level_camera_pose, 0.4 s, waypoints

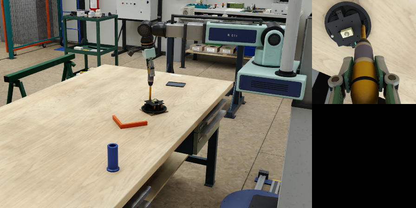R -14 531 1962, 13 99 7, -28 -4 96, 30. Base. Camera 1488, 1 34 94, 100 -2 0
R496633740513599507472496596030 B500500500

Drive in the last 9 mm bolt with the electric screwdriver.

R496634740514599508472497596000
